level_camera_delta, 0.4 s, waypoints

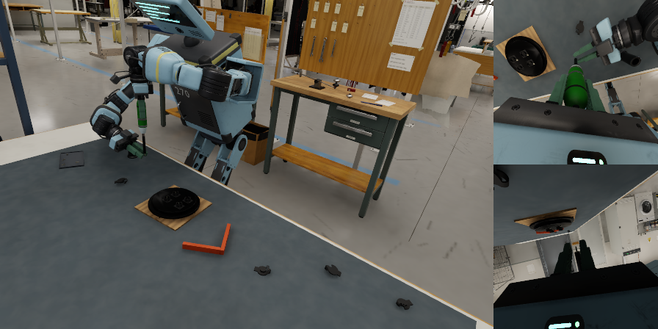R -372 592 1133, 85 38 -37, 40 0 92, 16. L -361 414 1127, 1 100 0, -38 0 93, 33. Base. Camera 1466, 4 47 88, 100 -10 0

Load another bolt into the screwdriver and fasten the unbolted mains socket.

R496499502499499500500 L500500500500501500468 B500500500
